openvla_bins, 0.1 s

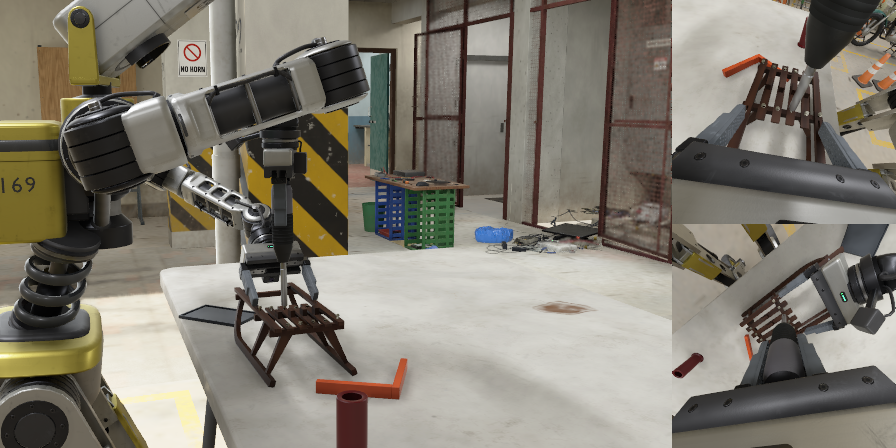R -94 -12 1259, 1 99 14, 2 -14 99, 37. L -94 130 1315, 31 64 -70, -93 6 -35, 103. Base. Camera 447, 0 -99 -16

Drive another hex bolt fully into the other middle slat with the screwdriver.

128 128 128 128 128 128 63 128 128 128 128 128 128 239 128 128 128
